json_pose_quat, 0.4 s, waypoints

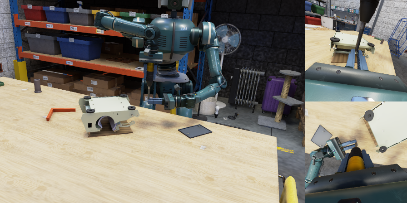R 466 -128 262, 0 0 -100, 0 -100 0, 35. L 465 -120 132, 8 -100 -2, -100 -8 0, 9. Base. Camera 1680 -133 579, -94 2 -35, 0 100 6
{"right": {"position": [0.466, -0.128, 0.262], "rotation": [0.002, 1.000, -0.002, 0.001], "gripper": 0.035}, "left": {"position": [0.465, -0.120, 0.132], "rotation": [0.477, 0.525, -0.483, 0.514], "gripper": 0.009}, "base": [0.000, 0.000, 0.000]}

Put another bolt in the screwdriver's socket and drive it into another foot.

{"right": {"position": [0.465, -0.128, 0.270], "rotation": [0.000, 1.000, -0.002, -0.001], "gripper": 0.000}, "left": {"position": [0.465, -0.120, 0.133], "rotation": [0.477, 0.524, -0.482, 0.515], "gripper": 0.010}}
